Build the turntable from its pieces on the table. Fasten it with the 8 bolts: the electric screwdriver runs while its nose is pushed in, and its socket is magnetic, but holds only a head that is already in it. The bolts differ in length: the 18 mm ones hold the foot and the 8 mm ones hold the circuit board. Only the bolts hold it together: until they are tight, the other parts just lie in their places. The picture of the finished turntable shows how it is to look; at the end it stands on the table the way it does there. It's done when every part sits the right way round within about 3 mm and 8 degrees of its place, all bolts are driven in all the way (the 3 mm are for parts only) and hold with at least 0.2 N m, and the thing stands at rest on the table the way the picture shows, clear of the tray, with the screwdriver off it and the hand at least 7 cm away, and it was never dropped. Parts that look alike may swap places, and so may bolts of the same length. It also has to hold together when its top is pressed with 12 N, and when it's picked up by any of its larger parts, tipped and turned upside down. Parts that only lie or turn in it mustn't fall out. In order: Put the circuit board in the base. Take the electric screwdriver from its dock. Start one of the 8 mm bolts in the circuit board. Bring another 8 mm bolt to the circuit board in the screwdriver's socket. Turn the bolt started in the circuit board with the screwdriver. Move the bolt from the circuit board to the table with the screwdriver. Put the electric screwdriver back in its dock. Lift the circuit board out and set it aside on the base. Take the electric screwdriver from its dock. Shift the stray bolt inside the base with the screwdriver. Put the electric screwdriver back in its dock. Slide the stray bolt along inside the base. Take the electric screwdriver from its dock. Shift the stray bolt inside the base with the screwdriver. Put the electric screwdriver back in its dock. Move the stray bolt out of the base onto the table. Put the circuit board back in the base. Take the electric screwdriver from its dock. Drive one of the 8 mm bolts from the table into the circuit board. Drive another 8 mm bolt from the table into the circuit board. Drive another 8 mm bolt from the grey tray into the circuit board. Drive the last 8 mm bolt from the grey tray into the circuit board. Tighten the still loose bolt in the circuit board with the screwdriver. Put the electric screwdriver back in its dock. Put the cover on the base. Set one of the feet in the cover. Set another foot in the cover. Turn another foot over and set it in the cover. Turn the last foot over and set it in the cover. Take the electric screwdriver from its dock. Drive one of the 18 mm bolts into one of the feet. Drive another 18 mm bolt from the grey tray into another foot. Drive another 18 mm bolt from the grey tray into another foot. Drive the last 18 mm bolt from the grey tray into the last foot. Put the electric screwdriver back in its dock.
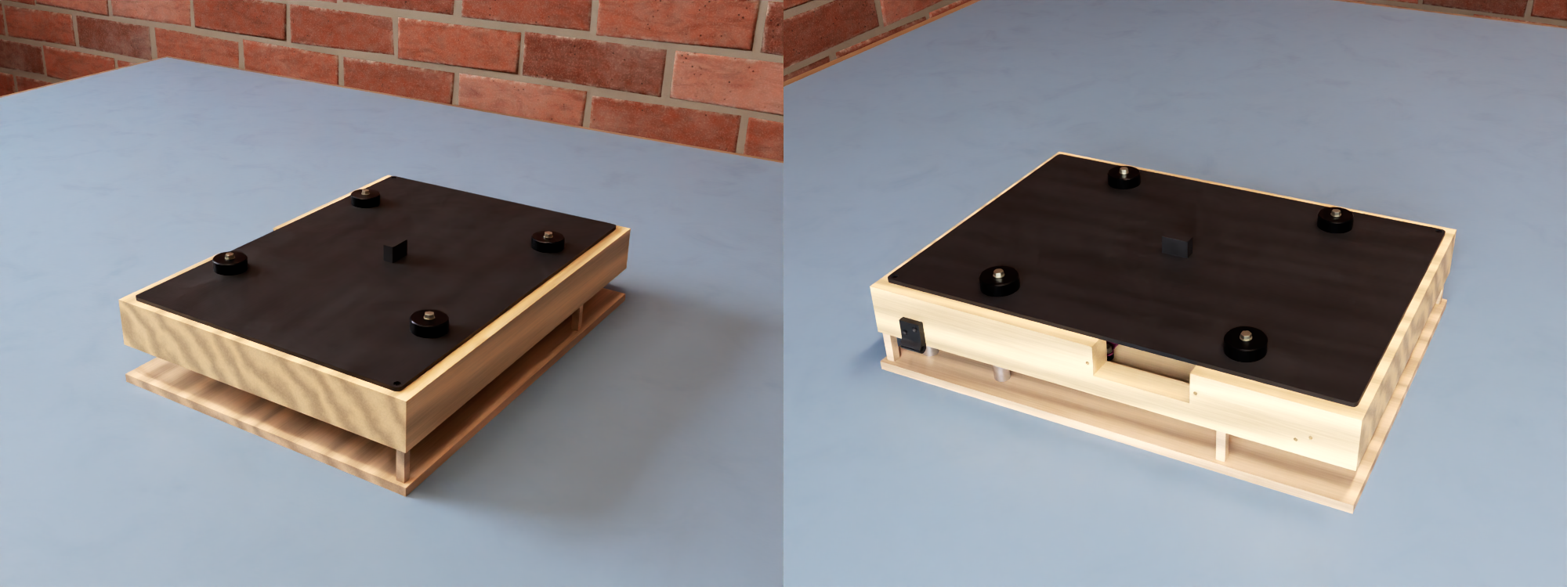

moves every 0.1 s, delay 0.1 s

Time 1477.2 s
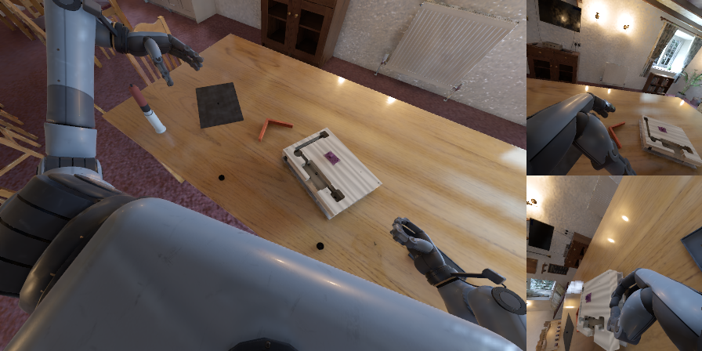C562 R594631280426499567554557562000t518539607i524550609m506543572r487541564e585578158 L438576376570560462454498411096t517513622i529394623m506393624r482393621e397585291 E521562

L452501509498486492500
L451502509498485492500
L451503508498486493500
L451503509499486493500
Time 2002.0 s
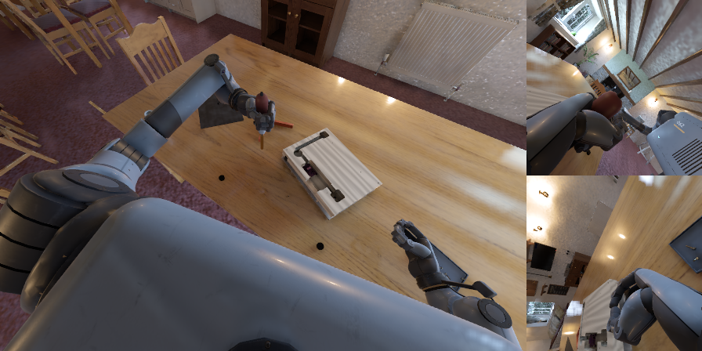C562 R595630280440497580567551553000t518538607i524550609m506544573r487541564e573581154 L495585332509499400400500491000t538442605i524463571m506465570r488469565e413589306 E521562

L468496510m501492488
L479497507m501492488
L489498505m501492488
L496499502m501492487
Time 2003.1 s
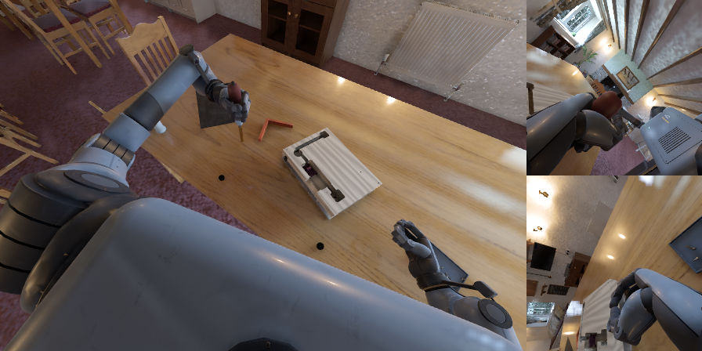C562 R595630280440497580567551553000t518538607i524550609m506544573r487541564e573580154 L482584336509499400400500491000t538442605i524463571m506465570r488469565e409586305 E521562

R497500502499495499500t500498500i501504500m500500501r500500501 Lm501492487
R494499504498489497500t500495500i501508500m500500502r500500502 Lm501492488
R491499508496482495500t500494500i501510500m500500502 Lm501492488
R487499510495476493500e541491517 Lm501492487
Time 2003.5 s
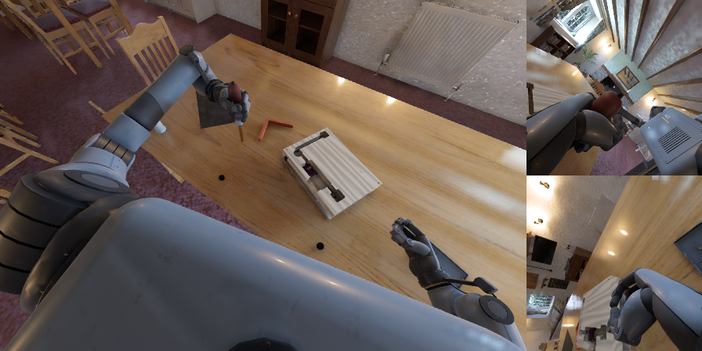C562 R593630280433499574564551558000t518537607i525554609m506544573r487541565e577580156 L482584336509499400400501491000t538442605i524463571m506465570r488469565e409586306 E521562

R486499511495472492500 Lm501492487
R485500511496471491500 Lm501492487
R484499512497470490500 Lm501492487
R483499512498470490500 Lm501492487
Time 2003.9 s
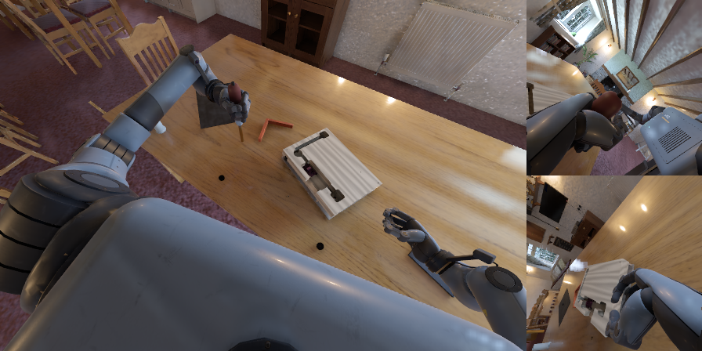C562 R584631284408515536538549578004t518532607i525561609m506544575r487541566e599578169 L482584336509499400400500491000t538442605i524463571m506465570r488469565e409586305 E521562

R483499512499470490500 Lm501492487
R482499513500470489500 Lm501492488
R482499513501470489500 Lm501492488
R482498513503470490500 Lm501492487
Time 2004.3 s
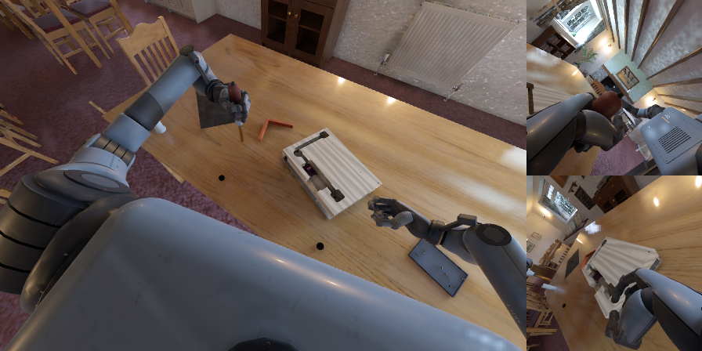C562 R576631288405530491506546589004t518532607i525561609m506544575r487541566e611580187 L482584336508499400400500491000t538442605i524463571m506465570r488469565e409586305 E521562

R481498512504470490500 Lm501492487
R480499511505471491500 Lm501492487
R480499511506471492500 Lm501492487
R479499511507470492500 Lm501492487
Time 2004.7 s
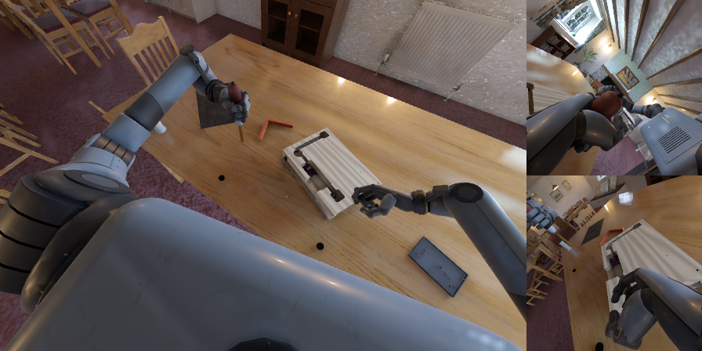C562 R568631292423544453471541586004t518532607i525561609m506544575r487541566e615585207 L482584336508499400400500492000t538442605i524463571m506465570r488469565e409586305 E521562

R478500511508470493500 Lm501492488
R477500510509470494500 Lm501492488
R478498509509470495500 Lm501492487
R479497508509471496500 Lm501492487
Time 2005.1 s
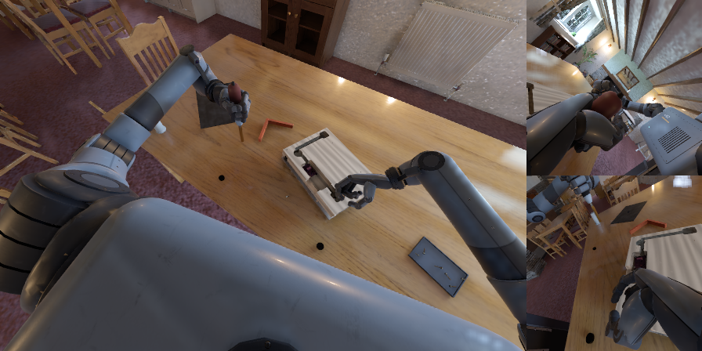C562 R560632295456557431438536570004t518532607i525561609m506544575r487541566e614589227 L482584336508499400400500492000t538442605i524463571m506465570r488469565e409586305 E521562

R479498508510471497500 Lm501492487r500490490
R479499508511471498500 Lm501492487r500490490
R478499508511470500500 Lm501492488r500490490
R478499508510470501500 Lm501492488r500490490
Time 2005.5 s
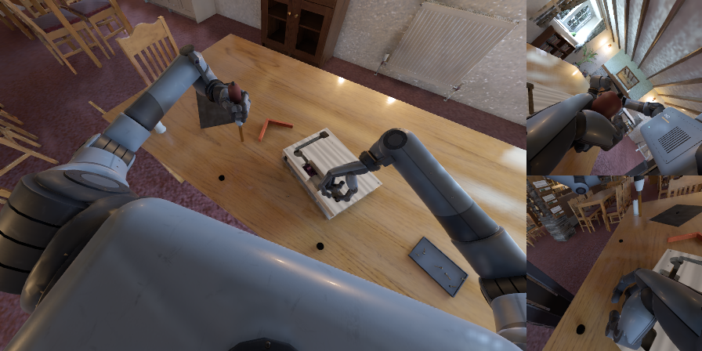C562 R552632299491570429414530540004t518532607i525561609m506544575r487541566e608590243 L482584336508499400400500492000t538442605i524463571m506465570r488469565e409586305 E521562

R479499507510471502500 Lm501492487r500490490
R479499505510471503500 Lm501492487r500490490
R479499505509470504500e490489530 Lm501492487r500490490
R478499505508470505500e490485531 Lm501492487r500490490
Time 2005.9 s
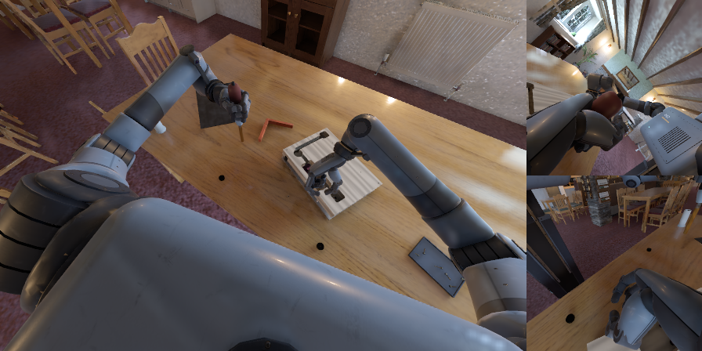C562 R544632302518580443403523501004t518532607i525561609m506544575r487541566e602588257 L482584336508499400400501492000t538442605i524463571m506465570r488469565e409586305 E521562

R479499506508471506500e489484529 Lm501492488r500490490
R479499506507471508500e487485527 Lm501492488r500490490
R480498506507471509500e487483527 Lm501492487r500490490
R482498506506470509500e486485524 Lm501492487r500490490
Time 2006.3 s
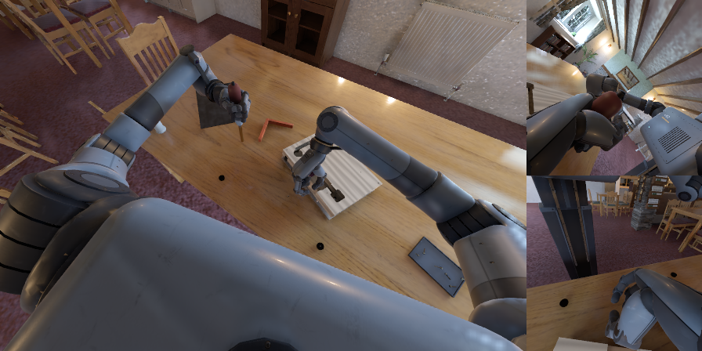C562 R535632306531588464410515459004t518532607i525561609m506544575r487541566e597581270 L482584336508499400400501492000t538442605i524463571m506465570r488469565e409586305 E521562

R483498507504470509500e484483524 Lm501492487r500490490
R483499507503471509500e482484523 Lm501492487r500490490
R483500507503471510500e482483521 Lm501492488r500490490
R484502505501473510500e482487517 Lm501492488r500490490
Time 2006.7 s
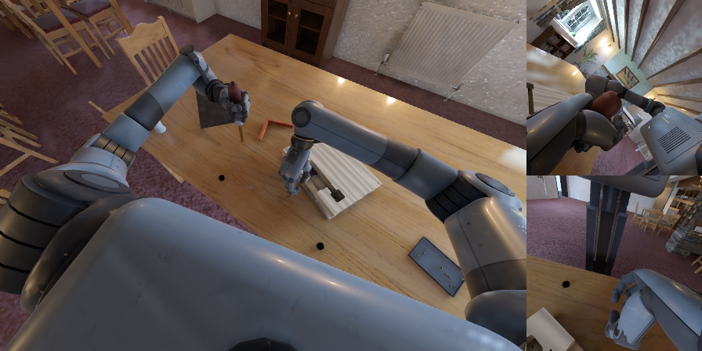C562 R528632310530594484436508424004t518532607i525561609m506544575r487541566e589574280 L482584336508499400400501492000t538442605i524463571m506465570r488469565e409586305 E521562

R487507504501478508500 Lm501492487
R490515503500483505500e484495510 Lm501492487
R495525501500490503500e487497507 Lm501492487
R498531500 Lm501492487
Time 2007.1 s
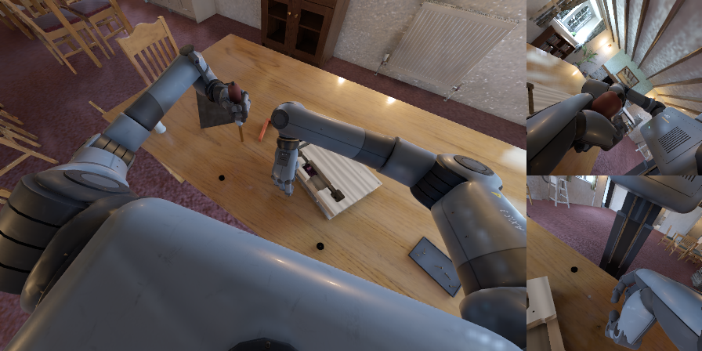C562 R522637312524597493462502408004t518532607i525561609m506544575r487541566e581572285 L482584336508499400400501492000t538442605i524463571m506465570r488469565e409586305 E521562

R499533499 Lm501492488
R500528499 Lm501492488
R500520500 Lm501492487
R500511500 Li500492486m501492487
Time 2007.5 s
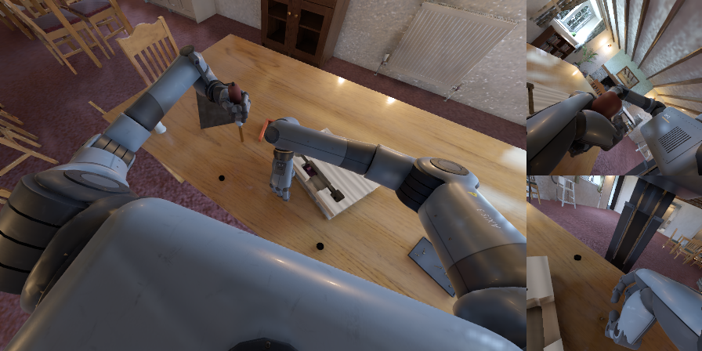C562 R522651312523597493463502407004t518532607i525561609m506544575r487541566e578577283 L482584336508499400400500492000t538442605i524463571m506465570r488469565e409586305 E521562

R500504499 Lm501492487
Lm501492487
R500500500 Lm501492488
Lm501492488r500490489
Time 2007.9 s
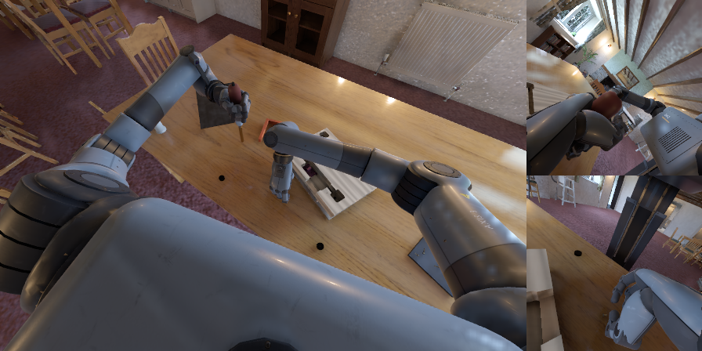C562 R522653312523597493463502407004t518532607i525561609m506544575r487541566e577578283 L482584336509499400400500491000t538442605i524463571m506465570r488469565e409586305 E521562

Lm501492487r500490489
R500499500500499500500 Lm501492487
Lm501492488r500490490
R500500499 Lm501492488r500490490
Lm501492488r500490490
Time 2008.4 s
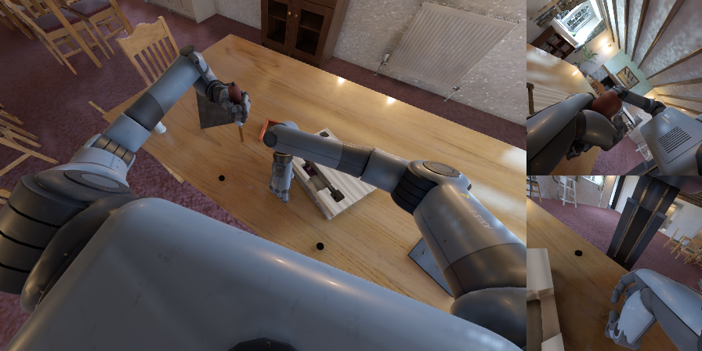C562 R522653312523597493463502407004t518532607i525561609m506544575r487541566e577578283 L482584336509499400400501491000t538442605i524463571m506465570r488469565e409586305 E521562

Lm501492487r500490490
Lm501492487r500490490
Lm501492488r500490490
Lm501492488r500490490
Lm501492488r500490490
Lm501492487r500490490
Lm501492487r500490490
Lm501492488r500490490
Lm501492488r500490490
Lm501492488r500490490
Lm501492488r500490490
R500501500500501500500 Lm501492488r500490490
R501504500500503500500 Lm501492487r500490490
R501508500500504500500 Lm501492487r500490490
R501513500500506500500 Lm501492488r500490490
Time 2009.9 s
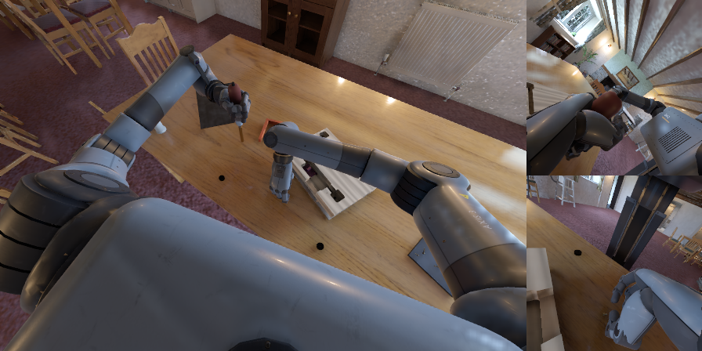C562 R522654312523597493462502408004t518532607i525561609m506544575r487541566e577578283 L482584336509499400400501491000t538442605i524463571m506465570r488469565e409586305 E521562

R500516500500508500500 Lm501492488r500490490
R500515500501506500500 Lm501492488r500490490
R499511499501503501500 Lm501492488r500490490
R500507499e499500501 Lm501492488r500490490
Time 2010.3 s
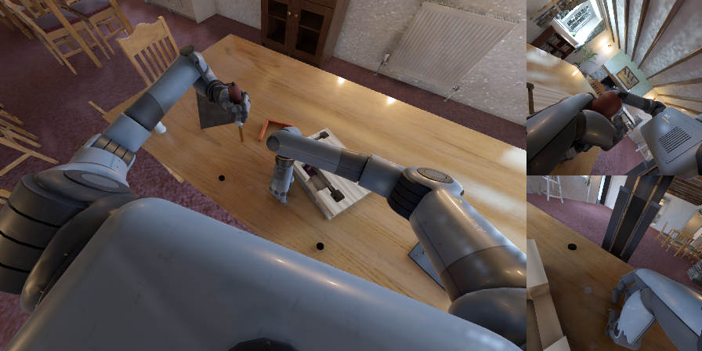C562 R522660312522597491453503412004t518532607i525561609m506544575r487541566e576582281 L482584336509499400400500491000t538442605i524463571m506465570r488469565e409586305 E521562

R500505500 Lm501492487r500490490
R501503500 Li500492486m501492487r500490490
R501502499 Li500492486m501492488r500490490
Li500492486m501492488r500490490
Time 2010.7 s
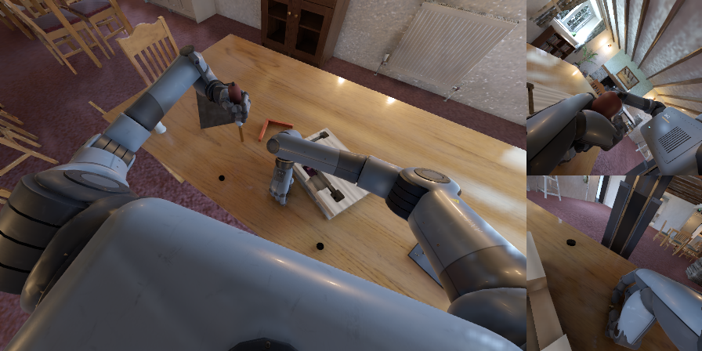C562 R522663312522597491452502412004t518532607i525561609m506544575r487541566e576582281 L482584336509499400400501491000t538442605i524463571m506465570r488469565e409586305 E521562

Rt500500501 Li500492486m501492488r500490490
Li500492486m501492488r500490490
Li500492486m501492488r500490490
Li500492486m501492487r500490490
Li500492486m501492487r500490490
Li500492486m501492488r500490490
Li500492486m501492488r500490490
Li500492486m501492488r500490490
Rt500502501i500498500 Li500492486m501492488r500490490
Rt500504500i500495500 Li500492486m501492488r500490490
Li500492486m501492487r500490490
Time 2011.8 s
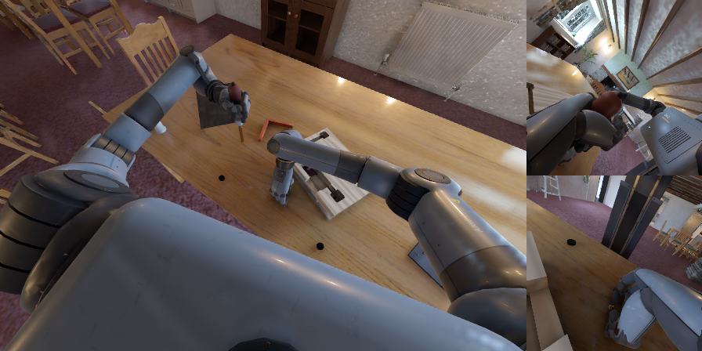C562 R522662312522597491452503412002t517533608i525559609m506544575r487541566e576582281 L482584336509499400400501491000t538442605i524463571m506465570r488469565e409586305 E521562

Rt500504500i500495500 Li500492486m501492487r500490490
Ri500495500 Li500492486m501492488r500490490
Rt500503500i500495500 Li500492486m501492488r500490490
Rt500503500 Li500492486m501492488r500490490
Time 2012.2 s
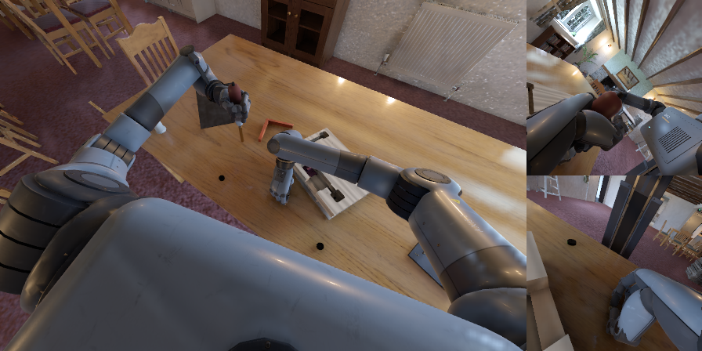C562 R522662312522597491452503412000t518537607i524552609m506544575r487541566e576582281 L482584336509499400400501491000t538442605i524463571m506465570r488469565e409586305 E521562

Rt500503500 Li500492486m501492488r500490490
Rt500503500i500499500 Li500492486m501492488r500490490
R500499499t500504500 Li500492486m501492487r500490490
R500498499t500500499i500498499 Li500492486m501492487r500490490
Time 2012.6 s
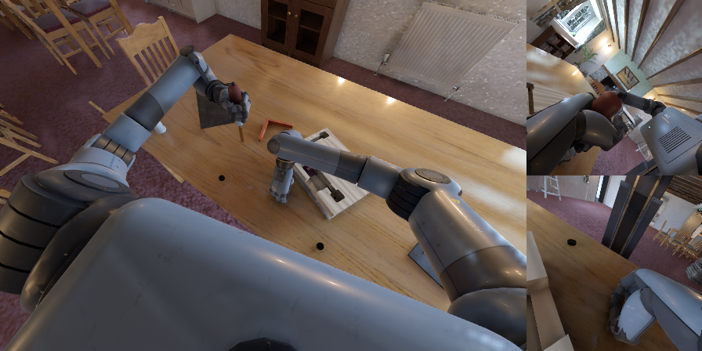C562 R522662312522597491452503412000t517539607i524551609m506544575r487541566e576582281 L482584336509499400400501491000t538442605i524463571m506465570r488469565e409586305 E521562

R500496500t501501499i500496498m500500498r500500498 Li500492486m501492488r500490490
R500494500m500500497r500500497 Li500492486m501492488r500490490
R500495500t501503499m500500497 Li500492486m501492488r500490490
Rm500500497r500500497 Li500492486m501492488r500490490
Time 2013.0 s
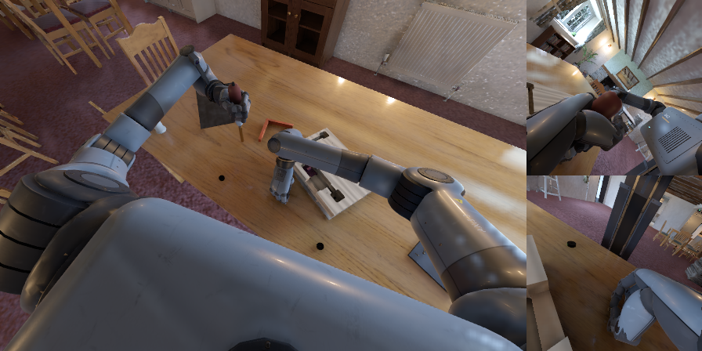C562 R522661312521597491452503412000t517538607i524550609m506544572r487541564e577581281 L482584336509499400400501491000t538442605i524463571m506465570r488469565e409586305 E521562

Rm500500497r500500497 Li500492486m501492488r500490490
Rm500500497 Li500492486m501492488r500490490
R500500499m500500497r500501498 Li500492486m501492487r500490490
Li500492486m501492487r500490490
Li500492486m501492488r500490490
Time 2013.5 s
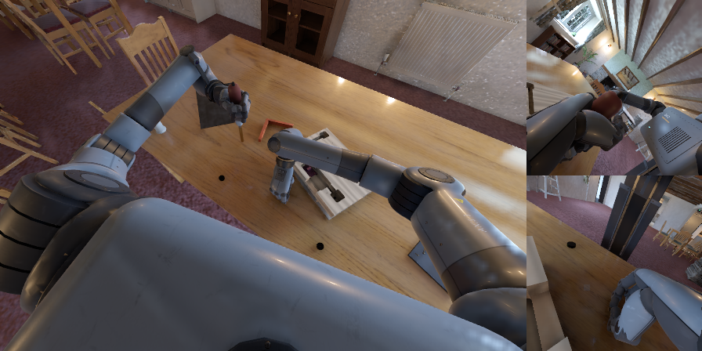C562 R522661312522597491452503412000t517539607i524550609m506544568r487541560e577581282 L482584336509499400400501491000t538442605i524463571m506465570r488469565e409586305 E521562

Li500492486m501492488r500490490
Li500492486m501492488r500490490
Li500492486m501492488r500490490
Li500492486m501492488r500490490
Li500492485m501492487r500490490
Li500492485m501492487r500490490
Li500492486m501492488r500490490
Li500492486m501492488
Li500492486m501492488
Li500492486m501492488
Li500492486m501492488
Li500492485m501492488
Li500492485m501492487
Li500492486m501492487
Li500492486m501492488
Li500492486m501492488
Li500492486m501492488
Li500492486m501492488
Li500492486m501492488
Li500492485m501492488
Li500492485m501492488
Li500492486m501492488
Li500492486m501492488
Li500492486m501492487r500489490
Li500492486m501492487r500489490
Li500492486m501492488r500490490
Li500492485m501492488r500490490
Li500492485m501492488r500490490
Li500492486m501492487r500490490
Li500492486m501492487r500490490
Li500492486m501492488r500490490
Li500492485m501492488r500490490
Li500492485m501492488r500490490
Li500492486m501492487r500490490
Li500492486m501492487r500490490
Li500492486m501492488r500490490
Li500492486m501492488r500490490
Li500492485m501492488r500490490
Li500492485m501492487r500490490
Li500492486m501492487r500490490
Li500492486m501492488r500490490
Li500492486m501492488r500490490
Li500492486m501492488r500490490
Li500492485m501492487r500490490
Li500492485m501492487r500490490
Li500492486m501492488r500490490
Li500492486m501492488r500490490
Li500492486m501492488r500490490
Li500492486m501492487r500490490
Li500492485m501492487r500490490
Li500492485m501492488r500490490
Li500492486m501492488r500490490
Li500492486m501492488r500490490
Li500492486m501492488r500490490
Li500492486m501492487r500490490
Li500492485m501492487r500490490
Li500492485m501492488r500490490
Li500492486m501492488r500490490
Li500492486m501492488r500490490
Li500492486m501492487r500490490
Li500492486m501492487r500490490
Li500492486m501492488r500490490
Li500492486m501492488r500490490
Li500492485m501492488r500490490
Li500492485m501492487r500490490
Li500492486m501492487r500490490
Li500492486m501492488r500490489
Li500492486m501492488r500490489
Li500492486m501492488r500490490
Li500492486m501492488r500490490
Li500492486m501492488r500490490
Li500492486m501492488r500490490
Li500492485m501492488r500490490
Li500492485m501492488r500490490
Li500492486m501492488r500490490
Li500492486m501492488r500490490
Li500492486m501492488r500490490
Li500492486m501492488r500490490
Li500492486m501492488r500490490
Li500492486m501492487r500490490
Li500492486m501492487r500490490
Li500492486m501492488r500490490
Li500492486m501492488r500490490
Li500492486m501492488r500490490
Li500492485m501492488r500490490
Li500492485m501492488r500490490
Li500492486m501492488r500490490
Li500492486m501492488r500490490
Li500492486m501492488r500490490
Li500492486m501492488r500490490
Li500492486m501492487r500490490
Li500492486m501492487r500490490
Li500492486m501492488r500490490
Li500492486m501492488r500490490
Li500492486m501492488r500490490
Li500492486m501492488r500490490
Li500492486m501492488r500490490
Li500492485m501492488r500490490
Li500492485m501492488r500490490
Li500492486m501492488r500490490
Li500492486m501492488r500490490
Li500492486m501492488r500490490
Li500492486m501492487r500490490
Li500492486m501492487r500490490
Li500492486m501492488r500490490
Li500492486m501492488r500490490
Li500492486m501492488r500490490
Li500492486m501492488r500490490
Li500492486m501492488r500490490
Li500492486m501492488r500490490
Li500492486m501492488r500490490
Li500492486m501492488r500490490
Li500492485m501492488r500490490
Li500492485m501492488r500490490
Li500492486m501492488r500490490
Li500492486m501492488r500490490
Li500492486m501492487r500490490
Li500492486m501492487r500490490
Li500492486m501492488r500490490
Li500492486m501492488r500490490
Li500492486m501492488r500490490
Li500492486m501492488r500490490
Li500492486m501492488r500490490
Li500492486m501492488r500490490
Li500492486m501492488r500490490
Li500492486m501492488r500490490
Li500492486m501492488r500490490
Li500492486m501492488r500490490
Li500492486m501492488r500490490
Li500492486m501492488r500490490
Li500492485m501492488r500490490
Li500492485m501492487r500490490
Li500492486m501492488r500490490
Li500492486m501492488r500490490
Li500492486m501492488r500490490
Li500492486m501492488r500490490
Li500492486m501492488r500490490
Li500492486m501492488r500490490
Li500492486m501492488r500490490
Li500492486m501492488r500490490
Li500492486m501492488r500490490
Li500492486m501492487r500490490
Li500492486m501492487r500490490
Li500492486m501492488r500490490
Li500492486m501492488r500490490
Li500492486m501492488r500490490
Li500492486m501492488r500490490
Li500492486m501492488r500490490
Li500492486m501492488r500490490
Li500492486m501492488r500490490
Li500492486m501492488r500490490
Li500492486m501492488r500490490
Li500492486m501492488r500490490
Li500492486m501492488r500490490
Li500492486m501492488r500490490
Li500492486m501492488r500490490
Li500492486m501492488r500490490
Li500492486m501492488r500490490
Li500492486m501492488r500490490
Li500492486m501492488r500490490
Li500492486m501492488r500490490
Li500492486m501492488r500490490
Li500492486m501492488r500490490
Li500492486m501492488r500490490
Li500492486m501492488r500490490
Li500492486m501492488r500490490
Li500492486m501492488r500490490
Li500492486m501492488r500490490
Li500492486m501492487r500490490
Li500492486m501492487r500490490
Li500492486m501492488r500490490
Li500492486m501492488r500490490
Li500492486m501492488r500490490
Li500492485m501492488r500490490
Li500492485m501492488r500490490
Li500492486m501492488r500490490
Li500492486m501492488r500490490
Li500492486m501492488r500490490
Li500492486m501492488r500490490
Li500492486m501492488r500490490
Li500492486m501492488r500490490
Li500492486m501492488r500490490
Li500492486m501492488r500490490
Li500492486m501492488r500490490
Li500492486m501492488r500490490
Li500492486m501492488r500490490
Li500492486m501492488r500490490
Li500492486m501492488r500490490
Li500492486m501492488r500490490
Li500492486m501492488r500490490
Li500492486m501492488r500490490
Li500492486m501492488r500490490
Li500492486m501492488r500490490
Li500492486m501492488r500490490
Li500492486m501492488r500490490
Li500492486m501492488r500489490
Li500492486m501492488r500489490
Li500492486m501492488r500490490
Li500492485m501492487r500490490
Li500492485m501492487r500490490
Li500492486m501492488r500490490
Li500492486m501492488r500490490
Li500492486m501492488r500490490
Li500492486m501492488r500490490
Li500492486m501492488r500490490
Li500492486m501492487r500490490
Rt502503499 Li500492486m501492487r500490490
Li500492486m501492488r500490490
Li500492486m501492488r500490490
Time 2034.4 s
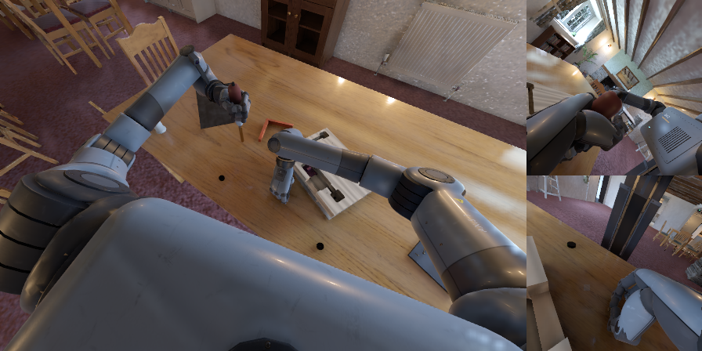C562 R522661312522597491452502412000t518539607i524550609m506544567r487542560e577581281 L482584336509499400400501491000t538442605i524463571m506465570r488468565e409586305 E521562

Li500492486m501492488r500490490
Li500492486m501492488r500490490
Li500492486m501492488r500490490
Li500492486m501492488r500490490
Li500492486m501492488r500490490
Li500492486m501492488r500490490
Li500492486m501492488r500490490
Li500492486m501492487r500490490
Li500492485m501492487r500490490
Li500492486m501492488r500490490
Li500492486m501492488r500490490
Li500492486m501492488r500490490
Li500492486m501492488r500490490
Li500492486m501492488r500490490
Li500492486m501492488r500490490
Li500492486m501492488r500490490
Li500492486m501492488r500490490
Li500492486m501492488r500490490
Li500492485m501492487r500490490
Li500492485m501492487r500490490
Li500492486m501492488r500490490
Li500492486m501492488r500490490
Li500492486m501492488r500490490
Li500492486m501492488r500490490
Li500492486m501492488r500490490
Li500492486m501492488r500490490
Li500492486m501492488r500490489
Li500492486m501492488r500490489
Li500492486m501492488r500490490
Li500492486m501492488r500490490
Li500492486m501492488r500490490
Li500492486m501492488r500490490
Rt501503499 Li500492486m501492488r500490490
Li500492486m501492488r500490490
Li500492486m501492488r500490490
Li500492486m501492488r500490490
Li500492486m501492488r500490490
Li500492486m501492488r500490490
Li500492486m501492488r500490490
Li500492486m501492488r500490490
Li500492486m501492488r500490490
Li500492486m501492488r500490490
Li500492486m501492488r500490490
Li500492486m501492488r500490490
Li500492486m501492488r500490490
Li500492486m501492488r500490490
Li500492486m501492488r500490490
Li500492486m501492488r500490490
Li500492486m501492488r500490490
Li500492486m501492488r500490490
Li500492486m501492488r500490490
Li500492486m501492488r500490490
Li500492486m501492488r500490490
Li500492486m501492488r500490490
Li500492486m501492488r500490490
Li500492486m501492488r500490490
Li500492486m501492488r500490490
Li500492486m501492488r500490490
Li500492486m501492488r500490490
Li500492486m501492488r500490490
Li500492486m501492488r500490490
Li500492486m501492488r500490490
Li500492486m501492488r500490490
Li500492486m501492488r500490490
Li500492486m501492488r500490490
Li500492486m501492488r500490490
Li500492486m501492488r500490490
Li500492486m501492488r500490490
Li500492486m501492488r500490490
Li500492486m501492488r500490490
Li500492486m501492488r500490490
Li500492486m501492488r500490490
Li500492486m501492488r500490490
Li500492486m501492488r500490490
Li500492486m501492488r500490490
Li500492486m501492488r500490490
Li500492486m501492488r500490490
Li500492486m501492488r500490490
Li500492486m501492488r500490490
Li500492486m501492488r500490490
Li500492486m501492488r500490490
Li500492486m501492488r500490490
Li500492486m501492488r500490490
Li500492486m501492488r500490490
Li500492486m501492488r500490490
Li500492486m501492488r500490490
Li500492486m501492488r500490490
Li500492486m501492488r500490490
Li500492486m501492488r500490490
Li500492486m501492488r500490490
Li500492486m501492488r500490490
Li500492486m501492488r500490490
Rt501503498 Li500492486m501492488r500490490
Li500492486m501492488r500490490
Li500492486m501492488r500490490
Li500492486m501492488r500490490
Li500492486m501492487r500490490
Li500492486m501492487r500490490
Li500492486m501492488r500490490
Li500492486m501492488r500490490
Li500492486m501492488r500490490
Li500492486m501492488r500490490
Li500492486m501492488r500490490
Li500492486m501492488r500490490
Li500492486m501492488r500490490
Li500492486m501492488r500490490
Li500492486m501492488r500490490
Li500492486m501492488r500490490
Li500492485m501492488r500490490
Li500492485m501492488r500490490
Li500492486m501492488r500490490
Li500492486m501492488r500490490
Li500492486m501492488r500490490
Li500492486m501492488r500490490
Li500492486m501492488r500490490
Li500492486m501492488r500490490
Li500492486m501492488r500490490
Li500492486m501492488r500490490
Li500492486m501492488r500490490
Li500492486m501492488r500490490
Li500492486m501492488r500490490
Li500492486m501492488r500490490
Li500492486m501492488r500490490
Li500492486m501492488r500490490
Li500492486m501492488r500490490
Li500492486m501492488r500490490
Li500492486m501492488r500490490
Li500492486m501492488r500490490
Li500492486m501492488r500490490
Li500492486m501492488r500490490
Li500492486m501492488r500490490
Li500492486m501492488r500490490
Li500492486m501492488r500490490
Li500492486m501492488r500490490
Li500492486m501492488r500490490
Li500492486m501492488r500490490
Li500492486m501492488r500489490
Li500492486m501492488r500489490
Li500492486m501492488r500490490
Li500492486m501492488r500490490
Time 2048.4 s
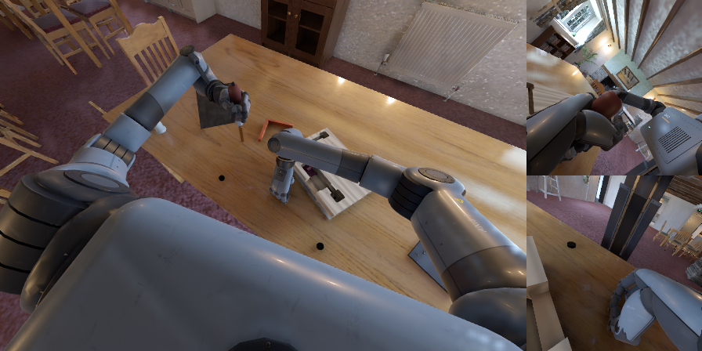C562 R522661312522597491452502412000t517539607i524550609m506544567r487542560e577581281 L482584336509499400400501491000t538442605i524463571m506465570r488468565e409586305 E521562

Li500492486m501492488r500490490
Li500492486m501492488r500490490
Li500492486m501492488r500490490
Li500492486m501492488r500490490
Li500492486m501492488r500490490
Li500492486m501492488r500490490
Li500492486m501492488r500490490
Li500492486m501492488r500490490
Li500492486m501492488r500490490
Li500492486m501492488r500490490
Li500492486m501492488r500490490
Li500492486m501492488r500490490
Li500492486m501492488r500490490
Li500492486m501492488r500490490
Li500492486m501492488r500490490
Li500492486m501492488r500490490
Li500492486m501492488r500490490
Li500492486m501492488r500490490
Li500492486m501492488r500490490
Li500492486m501492488r500490490
Li500492486m501492488r500490490
Li500492486m501492488r500490490
Li500492486m501492488r500490490
Li500492486m501492488r500490490
Li500492486m501492488r500490490
Li500492486m501492488r500490490
Li500492486m501492488r500490490
Li500492486m501492488r500490490
Li500492486m501492488r500490490
Li500492486m501492488r500490490
Li500492486m501492488r500490490
Li500492486m501492488r500490490
Li500492486m501492488r500490490
Li500492486m501492488r500490490
Li500492486m501492488r500490490
Li500492486m501492488r500490490
Li500492486m501492488r500490490
Li500492486m501492488r500490490
Li500492486m501492488r500490489
Li500492486m501492488r500490489
Li500492486m501492488r500490490
Li500492486m501492488r500490490
Li500492486m501492488r500490490
Li500492486m501492488r500490490
Li500492486m501492488r500490490
Li500492486m501492488r500490490
Li500492486m501492488r500490490
Li500492486m501492488r500490490
Li500492486m501492488r500490490
Li500492486m501492488r500490490
Li500492486m501492488r500490490
Li500492486m501492488r500490490
Li500492486m501492488r500490490
Li500492486m501492488r500490490
Li500492486m501492488r500490490
Li500492486m501492488r500490490
Li500492486m501492488r500490490
Li500492486m501492488r500490490
Li500492486m501492488r500490490
Li500492486m501492488r500490490
Li500492486m501492488r500490490
Li500492486m501492488r500490490
Li500492486m501492488r500490490
Li500492486m501492488r500490490
Li500492486m501492488r500490490
Li500492486m501492488r500490490
Li500492486m501492488r500490490
Li500492486m501492488r500490490
Li500492486m501492488r500490490
Li500492486m501492488r500490490
Li500492486m501492488r500490490
Li500492486m501492488r500490490
Li500492486m501492488r500490490
Li500492486m501492488r500490490
Li500492486m501492488r500490490
Li500492486m501492488r500490490
Li500492486m501492488r500490490
Li500492486m501492488r500490490
Li500492486m501492488r500490490
Li500492486m501492488r500490490
Li500492486m501492488r500490490
Li500492486m501492488r500490490
Li500492486m501492488r500490490
Li500492486m501492488r500490490
Li500492486m501492488r500490490
Li500492486m501492488r500490490
Li500492486m501492488r500490490
Li500492486m501492488r500490490
Li500492486m501492488r500490490
Li500492486m501492488r500490490
Li500492486m501492488r500490490
Li500492486m501492488r500490490
Li500492486m501492488r500490490
Li500492486m501492488r500490490
Li500492486m501492488r500490490
Li500492486m501492488r500490490
Li500492486m501492488r500490490
Li500492486m501492488r500490490
Li500492486m501492488r500490490
Li500492486m501492488r500490490
Li500492486m501492488r500490490
Li500492486m501492488r500490490
Li500492486m501492488r500490490
Li500492486m501492488r500490490
Li500492486m501492488r500490490
Li500492486m501492488r500490490
Li500492486m501492488r500490490
Li500492486m501492488r500490490
Li500492486m501492488r500490490
Li500492486m501492488r500490490
Li500492486m501492488r500490490
Li500492486m501492488r500490490
Li500492486m501492488r500490490
Li500492486m501492488r500490490
Li500492486m501492488r500490490
Li500492486m501492488r500490490
Li500492486m501492488r500490490
Li500492486m501492488r500490490
Li500492486m501492488r500490490
Li500492486m501492488r500490490
Li500492486m501492488r500490490
Li500492486m501492488r500489490
Li500492486m501492488r500489490
Li500492486m501492488r500490490
Li500492486m501492488r500490490
Li500492486m501492488r500490490
Li500492486m501492488r500490490
Li500492486m501492488r500490490
Li500492486m501492488r500490490
Li500492486m501492488r500490490
Li500492486m501492488r500490490
Li500492486m501492488r500490490
Li500492486m501492488r500490490
Li500492486m501492488r500490490
Li500492486m501492488r500490490
Li500492486m501492488r500490490
Li500492486m501492488r500490490
Li500492486m501492488r500490490
Li500492486m501492488r500490490
Li500492486m501492488r500490490
Li500492486m501492488r500490490
Li500492486m501492488r500490490
Li500492486m501492488r500490490
Li500492486m501492488r500490490
Li500492486m501492488r500490490
Li500492486m501492488r500490490
Li500492486m501492488r500490490
Li500492486m501492488r500490490
Li500492486m501492488r500490490
Li500492486m501492488r500490490
Li500492486m501492488r500490490
Li500492486m501492488r500490490
Li500492486m501492488r500490490
Li500492486m501492488r500490490
Li500492486m501492488r500490490
Li500492486m501492488r500490490
Li500492486m501492488r500490490
Li500492486m501492488r500490490
Li500492486m501492488r500490490
Li500492486m501492488r500490490
Li500492486m501492488r500490490
Li500492486m501492488r500490490
Li500492486m501492488r500490490
Li500492486m501492488r500490490
Li500492486m501492488r500490490
Li500492486m501492488r500490490
Li500492486m501492488r500490489
Li500492486m501492488r500490489
Li500492486m501492488r500490490
Li500492486m501492488r500490490
Li500492486m501492488r500490490
Li500492486m501492488r500490490
Li500492486m501492488r500490490
Li500492486m501492488r500490490
Li500492486m501492488r500490490
Li500492486m501492488r500490490
Li500492486m501492488r500490490
Li500492486m501492488r500490490
Li500492486m501492488r500490490
Li500492486m501492488r500490490
Li500492486m501492488r500490490
Li500492486m501492488r500490490
Li500492486m501492488r500490490
Li500492486m501492488r500490490
Li500492486m501492488r500490490
Li500492486m501492488r500490490
Li500492486m501492488r500490490
Li500492486m501492488r500490490
Li500492486m501492488r500490490
Li500492486m501492488r500490490
Li500492486m501492488r500490490
Li500492486m501492488r500490490
Li500492486m501492488r500490490
Li500492486m501492488r500490490
Li500492486m501492488r500490490
Li500492486m501492488r500490490
Li500492486m501492488r500490490
Li500492486m501492488r500490490
Li500492486m501492488r500490490
Li500492486m501492488r500490490
Li500492486m501492488r500490490
Li500492486m501492488r500490490
Li500492486m501492488r500490490
Li500492486m501492488r500490490
Li500492486m501492488r500490490
Li500492486m501492488r500490490
Li500492486m501492488r500490490
Li500492486m501492488r500490490
Li500492486m501492488r500490490
Li500492486m501492488r500490490
Li500492486m501492488r500490490
Li500492486m501492488r500490490
Li500492486m501492488r500490490
Li500492486m501492488r500490490
Li500492486m501492488r500490490
Li500492486m501492488r500490490
Li500492486m501492488r500490490
Li500492486m501492488r500490490
Li500492486m501492488r500490490
Li500492486m501492488r500490490
Li500492486m501492488r500490490
Li500492486m501492488r500490490
Li500492486m501492488r500490490
Li500492486m501492488r500490490
Li500492486m501492488r500490490
Li500492486m501492488r500490490
Li500492486m501492488r500490490
Li500492486m501492488r500490490
Li500492486m501492488r500490490
Li500492486m501492488r500490490
Li500492486m501492488r500490490
Li500492486m501492488r500490490
Li500492486m501492488r500490490
Li500492486m501492488r500490490
Li500492486m501492488r500490490
Li500492486m501492488r500490490
Li500492486m501492488r500490490
Li500492486m501492488r500489490
Li500492486m501492488r500489490
Li500492486m501492488r500490490
Li500492486m501492488r500490490
Li500492486m501492488r500490490
Li500492486m501492488r500490490
Li500492486m501492488r500490490
Li500492486m501492488r500490490
Li500492486m501492488r500490490
Li500492486m501492488r500490490
Li500492486m501492488r500490490
Li500492486m501492488r500490490
Li500492486m501492488r500490490
Li500492486m501492488r500490490
Li500492486m501492488r500490490
Li500492486m501492488r500490490
Li500492486m501492488r500490490
Li500492486m501492488r500490490
Li500492486m501492488r500490490
Li500492486m501492488r500490490
Li500492486m501492488r500490490
Li500492486m501492488r500490490
Li500492486m501492488r500490490
Li500492486m501492488r500490490
Li500492486m501492488r500490490
Li500492486m501492488r500490490
Li500492486m501492488r500490490
Li500492486m501492488r500490490
Li500492486m501492488r500490490
Li500492486m501492488r500490490
Li500492486m501492488r500490490
Li500492486m501492488r500490490
Li500492486m501492488r500490490
R500498500 Li500492486m501492488r500490490
R500495499 Li500492486m501492488r500490490
R500490499 Li500492486m501492488r500490490
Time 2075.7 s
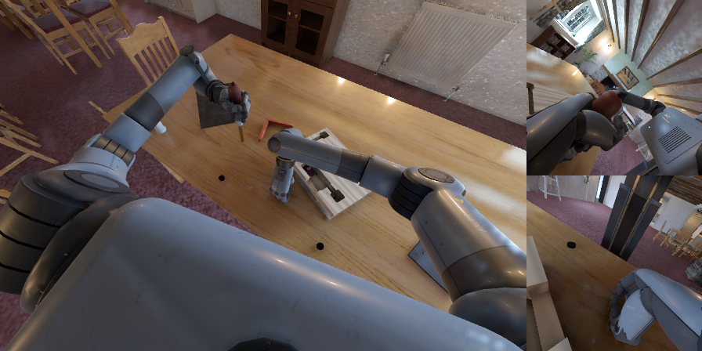C562 R522660312522597491452503412000t517539607i524550609m506544567r487542560e578581282 L482584336509499400400501491000t538442605i524463571m506465570r488468565e409586305 E521562

R500484498 Li500492486m501492488r500490490
R500478498 Li500492486m501492488r500490490
R499471499 Li500492486m501492488r500490490
R501466500499501500500 Li500492486m501492488r500490490
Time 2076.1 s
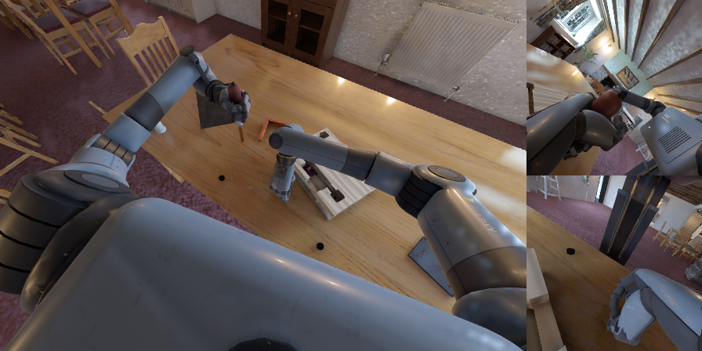C562 R522652311521597491452503412000t517539607i524550609m506544567r487542560e581577282 L482584336509499400400501491000t538442605i524463571m506465570r488468565e409586305 E521562

R503466499498503500500 Li500492486m501492488r500490490
R506469498496506501500e514488500 Li500492486m501492488r500490490
R507475498494509503500 Li500492486m501492488r500490490
R511481497492513505500 Li500492486m501492488r500490490
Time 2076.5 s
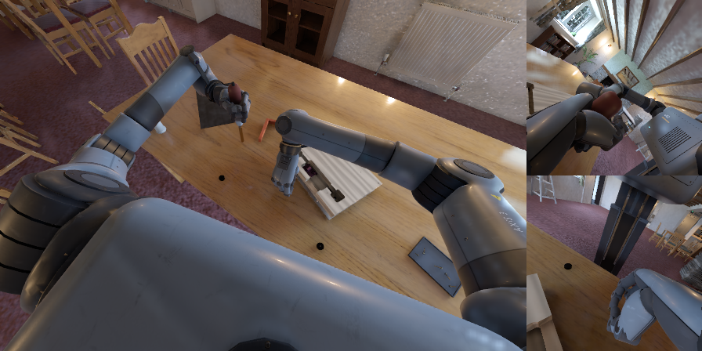C562 R524637311519597486446499416000t517539607i524550609m506544567r487542560e588572282 L482584336509499400400501491000t538442605i524463571m506465570r488468565e409586305 E521562

R517487495490517507500 Li500492486m501492488r500490490
R521493494489521508500 Li500492486m501492488r500490490
R523498494487523509500 Li500492486m501492488r500490490
R523501494486524509500 Li500492486m501492488r500490490
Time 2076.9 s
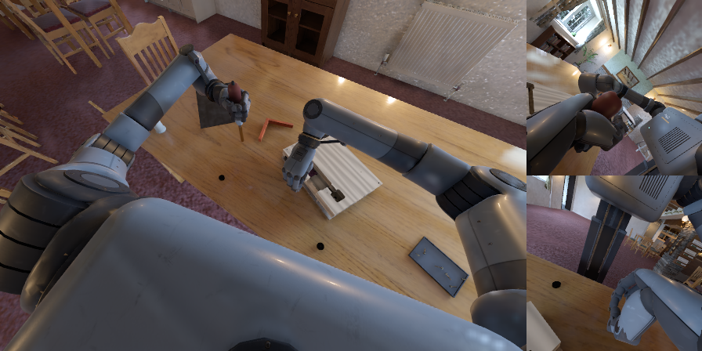C562 R530632308503595468426480435000t517539607i524550609m506544567r487542560e598575272 L482583336509499400400501491000t538442605i524463571m506465570r488468565e409586305 E521562

R523502493485525509500e523507472 Li500492486m501492488r500490489
R522502492484524508500 L504499498i500492486m501492488r500490489
R522502492484523508500 L510498494i500492486m501492488r500490490
R522502491483523508500 L518496489i500492486m501492488r500490490
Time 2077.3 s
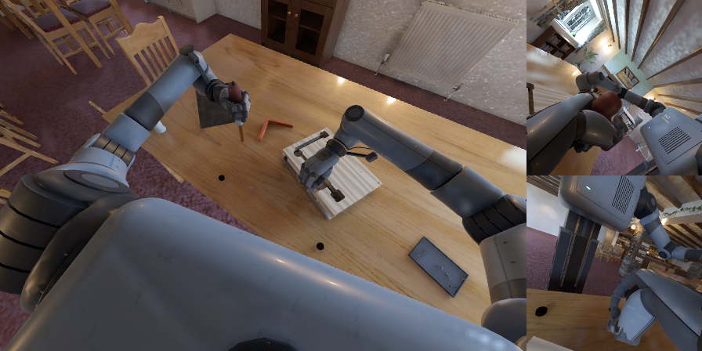C562 R539632304475584451413459473000t517539607i524550609m506544567r487542560e608578260 L484583336508499400400501491000t538442605i524463571m506465570r488469565e410586305 E521562

R523502491482523508500 L528495484i500492486m501492488r500490490
R523502491481522508500 L536493480i500492486m501492488r500490490
R523502492481521508500 L540492477i500492486m501492488r500490490
R523502492480521508500 L542491475i500492486m501492488r500490490e509505502
